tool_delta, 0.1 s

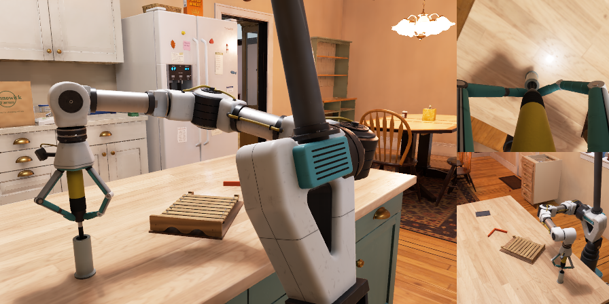R -342 328 763, -1 100 2, 64 -1 77, 19, tips 0 -17 166, 15 7 166, -13 7 166. Base. Camera 446, 0 20 98, 100 1 0

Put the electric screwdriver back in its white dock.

R500500527500500500485t500522485i474482478m518486485 B500500500
